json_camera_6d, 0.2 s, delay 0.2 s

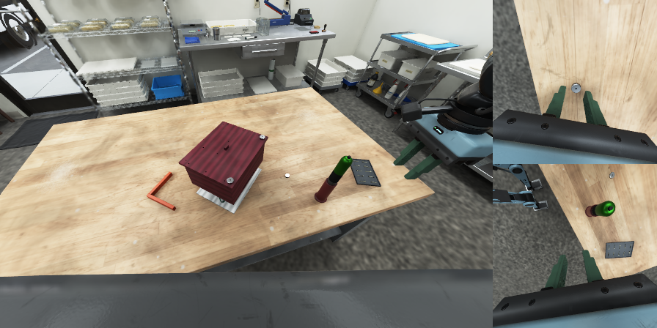R 367 8 375, 0 65 76, -2 -76 65, 30. L -665 349 436, 0 64 77, -2 -77 64, 34. Base. Camera 1354, 0 -64 -77
{"right": {"position": [0.367, 0.008, 0.375], "rotation": [-1.000, 0.017, -0.018, -0.024, -0.763, 0.646], "gripper": 0.030}, "left": {"position": [-0.665, 0.349, 0.436], "rotation": [-1.000, 0.015, -0.006, -0.015, -0.766, 0.643], "gripper": 0.034}, "base": [0.000, 0.000, 0.000]}

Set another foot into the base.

{"right": {"position": [0.367, 0.008, 0.375], "rotation": [-1.000, 0.016, -0.018, -0.023, -0.762, 0.648], "gripper": 0.030}, "left": {"position": [-0.665, 0.355, 0.446], "rotation": [-1.000, 0.015, -0.006, -0.016, -0.765, 0.644], "gripper": 0.032}, "base": [0.000, 0.000, 0.000]}
